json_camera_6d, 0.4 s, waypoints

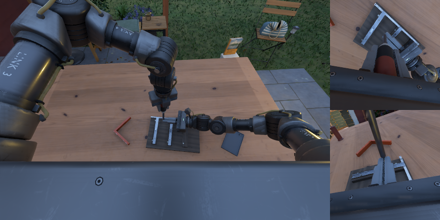R 1 60 725, -96 -3 27, 17 -85 50, 2. L -9 -12 608, -1 49 87, 94 -29 18, 31. Base. Head 0 60. Camera 753, 0 -50 -87
{"right": {"position": [0.001, 0.060, 0.725], "rotation": [-0.212, -0.522, -0.826, 0.169, -0.852, 0.496], "gripper": 0.002}, "left": {"position": [-0.009, -0.012, 0.608], "rotation": [-0.343, -0.818, 0.462, 0.939, -0.294, 0.176], "gripper": 0.031}, "base": [0.000, 0.000, 0.000], "head": [-0.001, 1.048]}

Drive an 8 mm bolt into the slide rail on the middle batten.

{"right": {"position": [0.001, 0.059, 0.723], "rotation": [-0.207, -0.521, -0.828, 0.168, -0.853, 0.494], "gripper": 0.000}, "left": {"position": [-0.009, -0.009, 0.613], "rotation": [-0.343, -0.819, 0.460, 0.939, -0.294, 0.176], "gripper": 0.010}, "base": [0.000, 0.000, 0.000], "head": [0.001, 1.046]}
